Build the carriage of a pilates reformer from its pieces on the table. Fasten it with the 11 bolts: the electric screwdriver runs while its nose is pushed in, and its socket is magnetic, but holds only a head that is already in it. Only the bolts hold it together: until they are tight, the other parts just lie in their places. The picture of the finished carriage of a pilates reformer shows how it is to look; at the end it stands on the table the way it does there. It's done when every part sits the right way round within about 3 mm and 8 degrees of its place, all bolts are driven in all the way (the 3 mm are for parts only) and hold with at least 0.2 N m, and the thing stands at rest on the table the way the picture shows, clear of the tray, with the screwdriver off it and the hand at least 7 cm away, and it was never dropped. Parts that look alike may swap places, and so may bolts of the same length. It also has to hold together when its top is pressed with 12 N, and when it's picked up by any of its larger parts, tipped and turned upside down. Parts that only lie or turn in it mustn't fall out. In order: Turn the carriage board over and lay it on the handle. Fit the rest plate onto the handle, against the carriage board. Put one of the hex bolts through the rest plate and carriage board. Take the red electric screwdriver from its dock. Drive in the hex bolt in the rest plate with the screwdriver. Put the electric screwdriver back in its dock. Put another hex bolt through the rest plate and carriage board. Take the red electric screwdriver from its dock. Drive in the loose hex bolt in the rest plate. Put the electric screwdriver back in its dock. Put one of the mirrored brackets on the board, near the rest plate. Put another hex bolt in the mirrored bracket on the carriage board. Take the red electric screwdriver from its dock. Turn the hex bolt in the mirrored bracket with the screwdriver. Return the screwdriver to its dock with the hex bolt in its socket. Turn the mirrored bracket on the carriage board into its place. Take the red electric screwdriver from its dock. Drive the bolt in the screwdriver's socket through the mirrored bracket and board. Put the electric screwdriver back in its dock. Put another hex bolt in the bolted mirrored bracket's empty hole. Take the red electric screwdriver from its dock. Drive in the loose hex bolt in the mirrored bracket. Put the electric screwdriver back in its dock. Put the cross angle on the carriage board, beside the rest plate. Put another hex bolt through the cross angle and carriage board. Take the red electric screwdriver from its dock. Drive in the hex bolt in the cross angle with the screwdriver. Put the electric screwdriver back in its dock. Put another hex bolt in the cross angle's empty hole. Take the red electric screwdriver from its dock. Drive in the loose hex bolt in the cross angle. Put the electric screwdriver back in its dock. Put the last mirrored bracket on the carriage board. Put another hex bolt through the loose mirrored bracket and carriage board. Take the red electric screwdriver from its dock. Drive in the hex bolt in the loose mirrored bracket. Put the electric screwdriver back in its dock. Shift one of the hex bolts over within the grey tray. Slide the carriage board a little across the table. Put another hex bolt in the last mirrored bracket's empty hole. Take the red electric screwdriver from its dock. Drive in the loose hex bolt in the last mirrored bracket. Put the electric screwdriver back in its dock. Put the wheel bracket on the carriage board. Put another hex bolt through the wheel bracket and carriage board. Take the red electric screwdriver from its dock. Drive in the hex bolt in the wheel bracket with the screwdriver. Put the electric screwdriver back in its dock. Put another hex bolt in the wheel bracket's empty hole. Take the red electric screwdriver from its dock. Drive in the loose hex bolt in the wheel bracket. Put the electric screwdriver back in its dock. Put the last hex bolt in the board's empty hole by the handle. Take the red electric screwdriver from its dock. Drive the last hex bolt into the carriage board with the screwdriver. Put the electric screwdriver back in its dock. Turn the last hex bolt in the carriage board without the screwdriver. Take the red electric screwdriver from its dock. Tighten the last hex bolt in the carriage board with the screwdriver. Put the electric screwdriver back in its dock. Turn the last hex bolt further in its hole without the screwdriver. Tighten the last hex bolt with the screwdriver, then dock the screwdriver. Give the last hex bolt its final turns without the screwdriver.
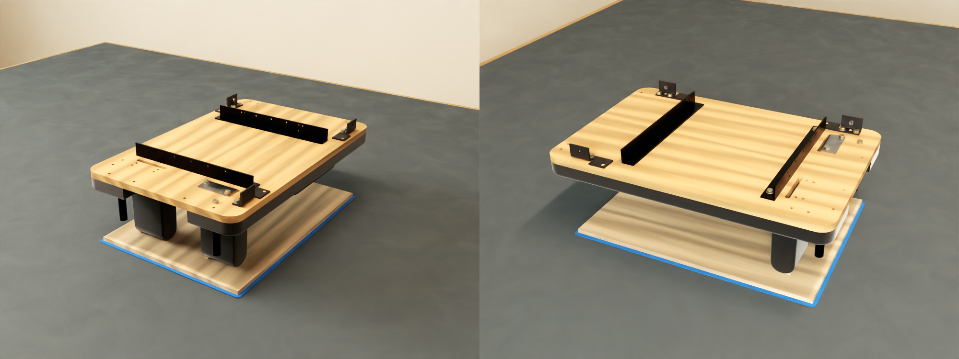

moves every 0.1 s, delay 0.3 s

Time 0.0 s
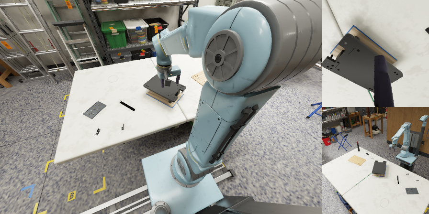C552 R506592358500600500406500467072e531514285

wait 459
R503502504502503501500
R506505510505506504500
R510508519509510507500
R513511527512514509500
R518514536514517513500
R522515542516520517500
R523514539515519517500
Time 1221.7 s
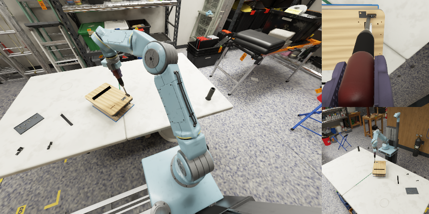C552 R441598389508600501594493465034e502545339

hold
hold
hold
hold
hold
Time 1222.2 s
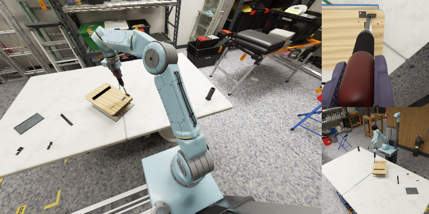C552 R441598389508600501594493465034e502545339

hold
hold
hold
hold
hold
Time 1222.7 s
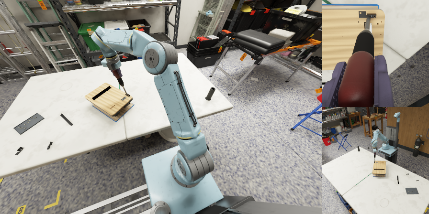C552 R441597389508600502594493465034e502545339

hold
hold
hold
hold
hold
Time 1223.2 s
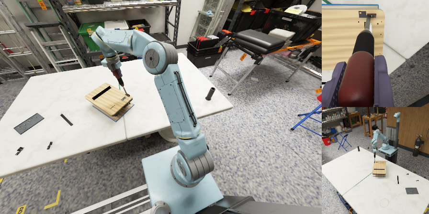C552 R441597389508600501594493465034e502545339

hold
hold
hold
hold
hold
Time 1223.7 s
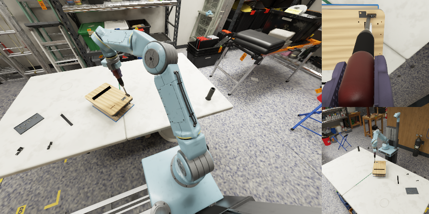C552 R441597389508600502594493465034e502545339

hold
hold
hold
R499501500
hold
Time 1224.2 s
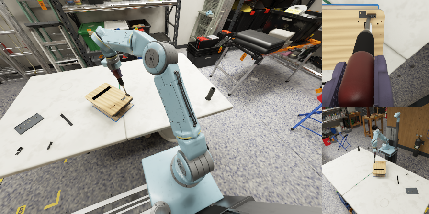C552 R441597389508600502594493465034e502545339

hold
R499501500
hold
hold
hold
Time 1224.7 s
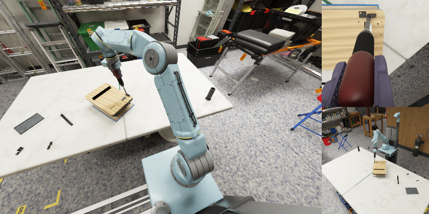C552 R441598389508600502594493465034e501545339

hold
hold
hold
R499501500
hold
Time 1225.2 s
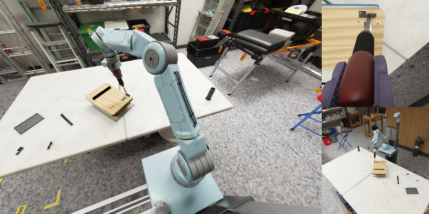C552 R441598389508600502594493465034e501545339

hold
hold
hold
hold
hold
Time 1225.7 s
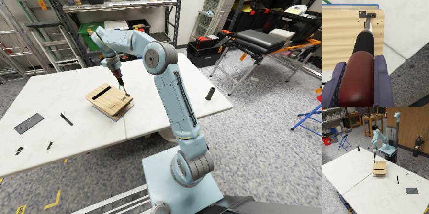C552 R441598389508600501594493465034e501545339

hold
hold
hold
hold
hold
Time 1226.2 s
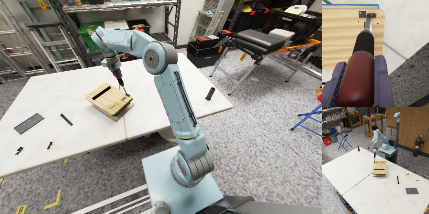C552 R441598389508600501594493465034e501545339

R499501499
R500501498501500502500
R501501497502500503500
R502501496e511495500
R502501496502500503500
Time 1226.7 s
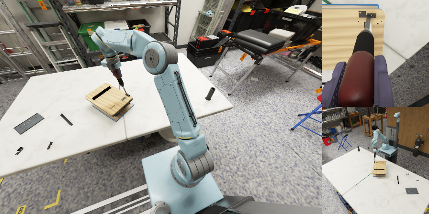C552 R441598388508600502594493465034e502545339

R502501496
R503501497501500503500
R504501498501499503500
R504500498501499503500
hold
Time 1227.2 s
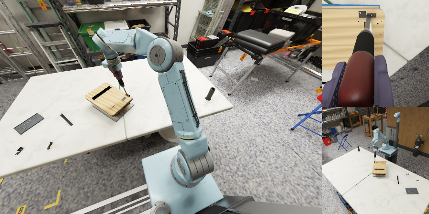C552 R442598387505600506594497465034e506542337

hold
hold
hold
hold
hold
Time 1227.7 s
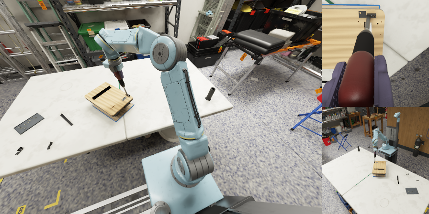C552 R443598386503600506594499465034e508540336

hold
hold
hold
hold
hold
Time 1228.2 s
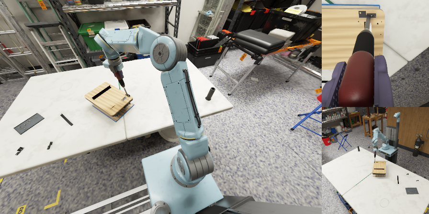C552 R443598386503600506594499465034e508540336

hold
hold
hold
hold
hold
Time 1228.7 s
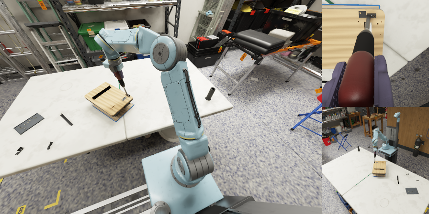C552 R443598386503600506594499465034e508540336

hold
hold
hold
hold
hold
